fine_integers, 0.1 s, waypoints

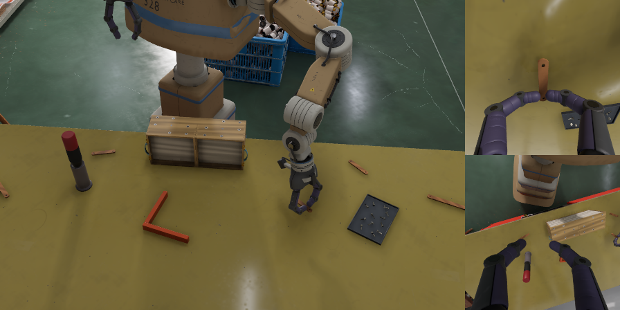R 298 2 1124, 0 13 -99, -13 98 13, 39, tips 0 -37 151, 0 19 149. L 358 608 790, 7 24 -97, -96 30 0, 7, tips 0 13 130, 0 -11 129. Base. Camera 1164 809 1781, -63 -34 -70, -49 87 1
29757,211,112381,-2085,31205,2061,3941,0,-3669,15083,0,1931,14912,35813,60835,79003,-17363,23557,2270,688,0,1278,13017,0,-1070,12922,0,0,0

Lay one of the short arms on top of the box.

30500,-40,111889,-3166,30856,3245,9050,0,-5508,14642,0,5378,14711,36162,58342,80192,-16262,25124,1324,0,0,772,12706,0,-392,12600,-5,18,-14
